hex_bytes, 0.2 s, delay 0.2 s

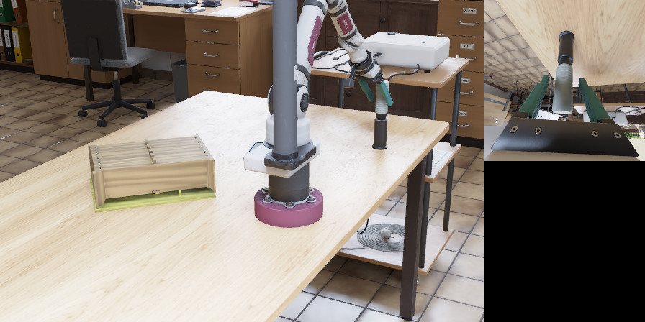R 400 602 2082, 43 82 37, -65 0 76, 60. Camera 1517, -1 35 93, 100 2 0

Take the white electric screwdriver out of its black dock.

8087FF8897F77F280643B
